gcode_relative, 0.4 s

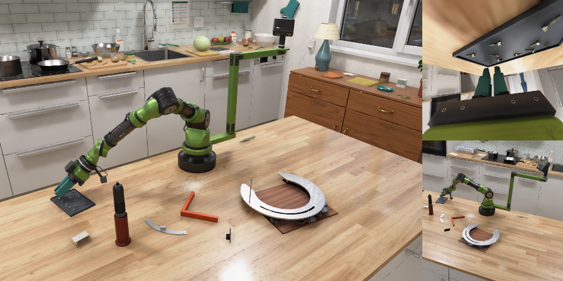R -62 -567 36, -15 -74 -66, 98 -20 0, 11. Camera 1101 -796 747, -71 56 -42, 61 79 3

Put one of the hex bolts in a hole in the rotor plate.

G91 G1 X-1.3 Y-2.1 Z-4.0 A0.0 B0.0 C-0.2 S11.5
